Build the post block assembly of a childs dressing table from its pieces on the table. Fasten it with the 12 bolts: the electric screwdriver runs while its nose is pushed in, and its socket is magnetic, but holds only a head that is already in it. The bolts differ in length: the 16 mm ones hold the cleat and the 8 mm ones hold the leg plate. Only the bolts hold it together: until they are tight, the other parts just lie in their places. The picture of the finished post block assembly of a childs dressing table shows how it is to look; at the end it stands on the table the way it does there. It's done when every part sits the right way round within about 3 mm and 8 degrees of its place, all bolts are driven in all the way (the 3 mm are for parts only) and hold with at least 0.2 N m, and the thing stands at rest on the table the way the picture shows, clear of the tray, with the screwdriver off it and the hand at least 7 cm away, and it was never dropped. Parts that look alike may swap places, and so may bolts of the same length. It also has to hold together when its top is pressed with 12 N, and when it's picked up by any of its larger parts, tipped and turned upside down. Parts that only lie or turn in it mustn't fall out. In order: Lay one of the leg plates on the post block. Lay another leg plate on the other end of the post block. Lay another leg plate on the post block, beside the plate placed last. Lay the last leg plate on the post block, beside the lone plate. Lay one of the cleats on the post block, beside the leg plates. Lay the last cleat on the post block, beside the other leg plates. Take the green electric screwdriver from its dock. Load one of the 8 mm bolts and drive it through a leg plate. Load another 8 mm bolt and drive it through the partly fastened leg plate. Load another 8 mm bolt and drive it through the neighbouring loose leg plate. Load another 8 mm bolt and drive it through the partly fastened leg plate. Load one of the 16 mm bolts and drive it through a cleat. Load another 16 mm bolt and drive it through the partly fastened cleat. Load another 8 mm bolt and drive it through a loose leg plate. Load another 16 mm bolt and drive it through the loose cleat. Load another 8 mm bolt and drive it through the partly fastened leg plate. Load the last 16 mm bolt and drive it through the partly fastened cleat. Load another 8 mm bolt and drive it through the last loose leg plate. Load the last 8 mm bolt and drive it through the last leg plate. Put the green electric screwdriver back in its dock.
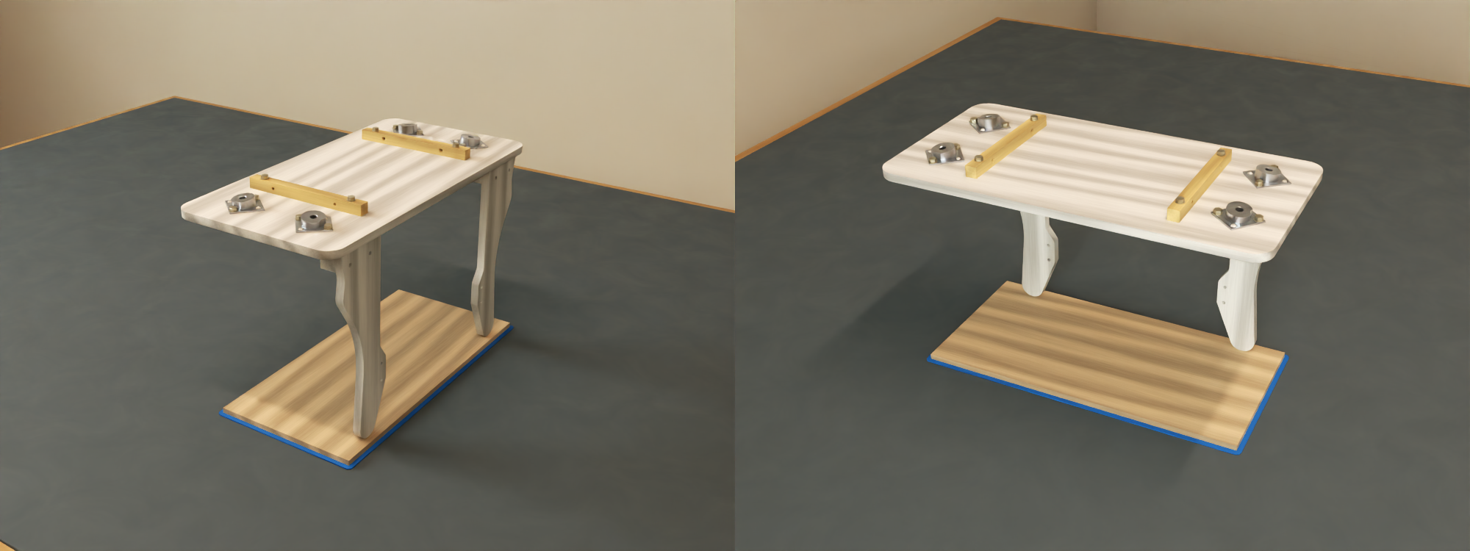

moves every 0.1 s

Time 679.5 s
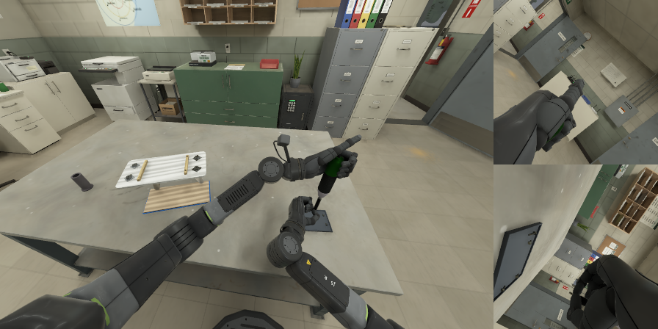C541 R562621329593522528470503595000t518540606i519553607m507544568r490542561l479540555e580627248 L570566321578497438439514422000t565405580i522459577m505461577r489464575l471456576e456605299 E507538

L499498500500495501500e492497503
hold
hold
hold
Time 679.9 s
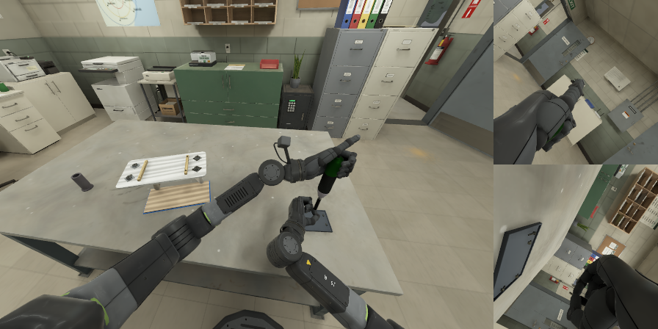C541 R562621329593522528470503595000t518540606i519553607m507544568r490542561l479540555e580627248 L570566322581497441442514420000t565405580i522459577m505461577r489464575l471456576e454605300 E507538

hold
hold
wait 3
L500499500501497501500
L501499501501494501500e493496504
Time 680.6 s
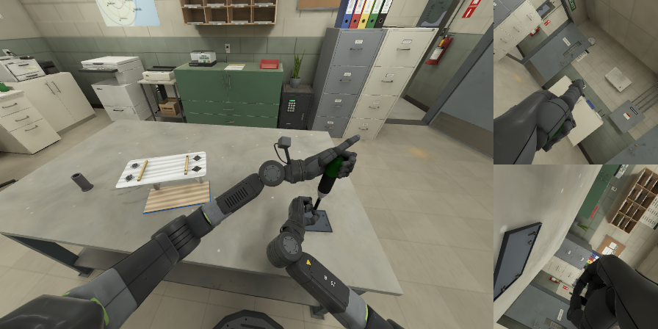C541 R562621329593522528470503595000t518540606i519553607m507544568r490542561l479540555e580627248 L570566322582497442443514419000t565405580i522459577m505461577r489464575l471456576e454605300 E507538

L501499501501493501500
L500498500500495500500
L498498498500501501500
L497499497500508501500
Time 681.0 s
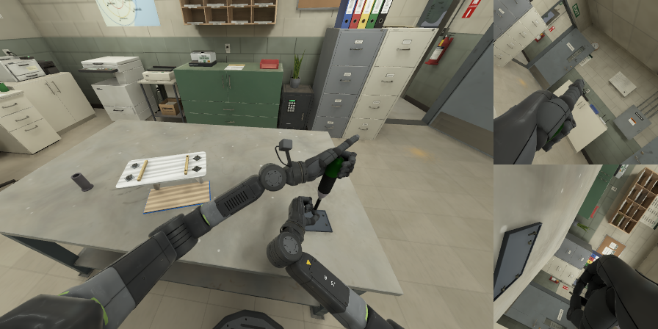C541 R562621329593522528470503595000t518540606i519553607m507544568r490542561l479540555e580627248 L571566322584498446446514417000t565405580i522459577m505461577r489464575l471456576e452604301 E507538

L496499497500511501500e505498502
L497499497500509500500
L498498498501503501500e500498502
L500498499501497501500e494496503
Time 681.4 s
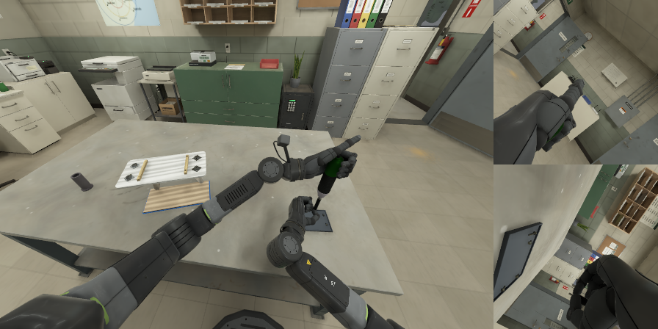C541 R562621329593522528470503595000t518540606i519553607m507544568r490542561l479540555e580627248 L570566321579498438439514422000t565405580i522459576m505461577r489464575l471456576e454604300 E507538

L500497499501495501500
L499495500
L499495499500499500500
hold
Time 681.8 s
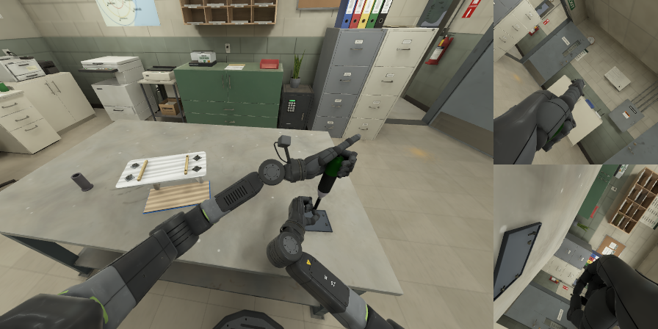C541 R562621329593522528470503595000t517540606i519553607m507544568r490542561l479540555e580627248 L570566321581497441442514420000t565405580i521459576m505461577r489464575l471456576e453603301 E507538

hold
hold
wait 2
L499498499
hold
